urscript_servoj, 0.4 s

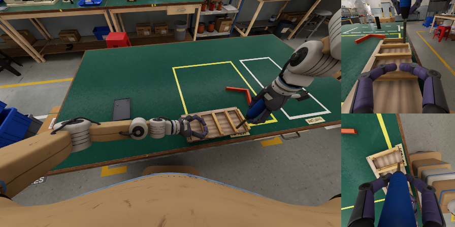R joints 129 47 -124 125 -72 16 -7, 335 -319 150, 2 0 -100, -98 17 -2, 24, tips 0 -19 146, 0 21 146. L joints 48 11 -91 89 -4 -6 137, 335 -169 51, 17 -95 -28, -98 -18 0, 3, tips 0 10 130, 0 -10 131. Torso joints 435. Base. Head 0 57. Camera 96 -1 531, 54 0 -84, 0 -100 0
servoj([2.2595, 0.8257, -2.1662, 2.1779, -1.2483, 0.2743, -0.1237]) # right
rq_move(206) # right
set_thumb([0.000, -0.019, 0.146]) # right
set_index([0.000, 0.021, 0.146]) # right
servoj([0.8335, 0.1986, -1.5834, 1.5466, -0.0611, -0.1011, 2.3829]) # left
rq_move(248) # left
set_thumb([0.000, 0.010, 0.130]) # left
set_index([0.000, -0.010, 0.131]) # left
set_torso([0.435])
set_base([0.000, 0.000, 0.0000])
set_head([0.0007, 0.9957])

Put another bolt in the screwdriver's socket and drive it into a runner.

servoj([2.2480, 0.8297, -2.1709, 2.1765, -1.2424, 0.2623, -0.1284]) # right
rq_move(236) # right
set_thumb([0.000, 0.007, 0.133]) # right
set_index([0.000, -0.018, 0.124]) # right
servoj([0.8345, 0.1972, -1.5828, 1.5450, -0.0625, -0.1009, 2.3845]) # left
